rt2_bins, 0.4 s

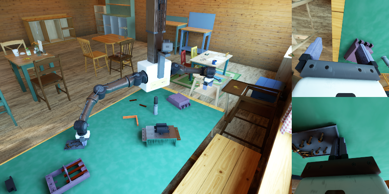R 261 -848 15, 0 -1 -100, 46 89 -1, 3. L 397 367 206, 0 0 -100, 17 -98 0, 94. Base. Camera 1313 -997 1024, -70 48 -53, 56 83 0

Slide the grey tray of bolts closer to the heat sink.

0 122 142 127 128 128 128 255 128 128 128 128 128 128 0 128 128 128
